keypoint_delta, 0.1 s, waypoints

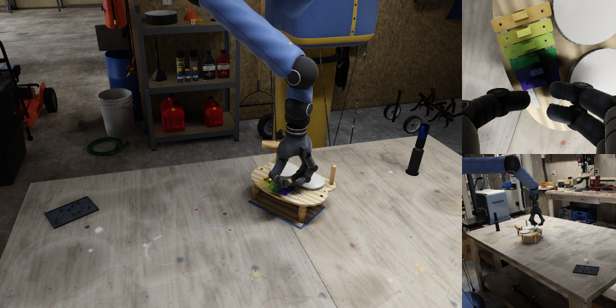R 188 669 976, 0 100 0, 88 0 48, 21, tips 0 -22 159, 15 21 161, -15 21 160. Base. Camera 793, 0 50 87, 100 0 0

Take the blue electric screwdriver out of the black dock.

R501497497497499498505499502t500499500i500500500m500499500 B500500500
